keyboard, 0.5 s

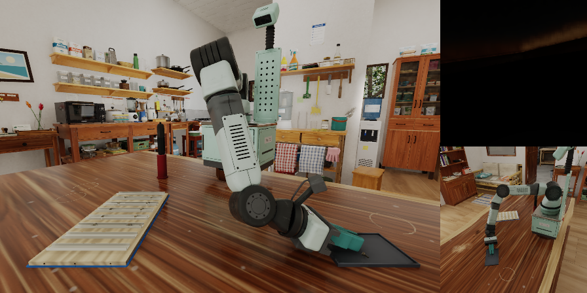R 267 249 362, 93 36 5, -6 0 100, 5. Camera 270, 0 16 99, 100 -1 0

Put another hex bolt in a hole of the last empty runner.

> a25 r21 w12 q4 j5 x1
